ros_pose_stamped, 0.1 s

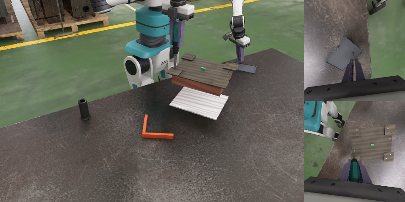R 378 -273 322, 0 2 -100, 100 6 0, 27. L 423 315 40, 11 29 -95, -93 36 0, 8. Base. Camera 1045 -1125 802, -56 58 -59, 72 69 0
right_pose: {position: {x: 0.3778, y: -0.2726, z: 0.3221}, orientation: {x: -0.684, y: -0.730, z: -0.009, w: 0.007}}
right_gripper: {position: 0.0268}
left_pose: {position: {x: 0.4226, y: 0.3146, z: 0.0404}, orientation: {x: -0.559, y: 0.814, z: 0.089, w: 0.128}}
left_gripper: {position: 0.0080}
base: {forward: 0.0000, left: 0.0000, turn_left: 0.000}

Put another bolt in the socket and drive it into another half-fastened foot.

right_pose: {position: {x: 0.3779, y: -0.2725, z: 0.3220}, orientation: {x: -0.684, y: -0.729, z: -0.009, w: 0.008}}
right_gripper: {position: 0.0000}
left_pose: {position: {x: 0.4211, y: 0.3104, z: 0.0354}, orientation: {x: -0.555, y: 0.817, z: 0.089, w: 0.128}}
left_gripper: {position: 0.0084}
base: {forward: 0.0000, left: -0.0001, turn_left: 0.000}
